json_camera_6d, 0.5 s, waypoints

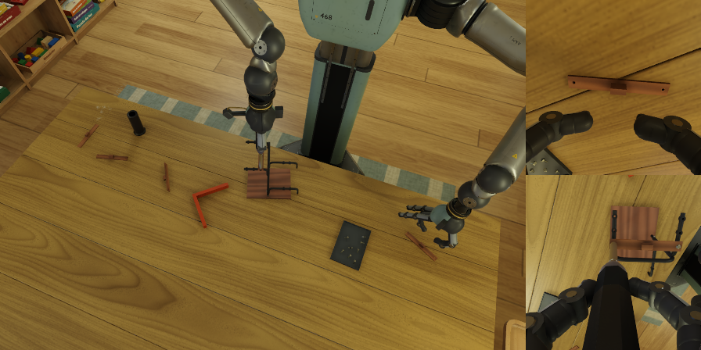R -7 -95 1033, -1 54 84, -9 -84 54, 21, tips 0 -21 144, 23 77 145, 0 18 145, -23 78 145. L 524 192 1154, -15 60 78, 63 67 -39, 31, tips 0 25 129, 23 -103 129, 0 -24 131, -23 -102 129. Base. Camera 1143, 0 -53 -85
{"right": {"position": [-0.007, -0.095, 1.033], "rotation": [-0.996, 0.069, -0.053, -0.087, -0.839, 0.536], "gripper": 0.021, "thumb": [0.000, -0.021, 0.144], "index": [0.023, 0.077, 0.145], "middle": [0.000, 0.018, 0.145], "ring": [-0.023, 0.078, 0.145]}, "left": {"position": [0.524, 0.192, 1.154], "rotation": [0.761, -0.434, 0.482, 0.630, 0.672, -0.389], "gripper": 0.031, "thumb": [0.000, 0.025, 0.129], "index": [0.023, -0.103, 0.129], "middle": [0.000, -0.024, 0.131], "ring": [-0.023, -0.102, 0.129]}, "base": [0.000, 0.000, 0.000]}

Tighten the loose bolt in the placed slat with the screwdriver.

{"right": {"position": [-0.010, -0.079, 1.044], "rotation": [-0.996, 0.089, -0.018, -0.087, -0.874, 0.477], "gripper": 0.006, "thumb": [0.000, -0.001, 0.135], "index": [0.023, 0.078, 0.145], "middle": [0.000, -0.011, 0.131], "ring": [-0.023, 0.078, 0.145]}, "left": {"position": [0.525, 0.192, 1.154], "rotation": [0.761, -0.434, 0.482, 0.630, 0.672, -0.390], "gripper": 0.032, "thumb": [0.000, 0.025, 0.129], "index": [0.023, -0.103, 0.129], "middle": [0.000, -0.024, 0.131], "ring": [-0.023, -0.102, 0.129]}, "base": [0.000, 0.000, 0.000]}
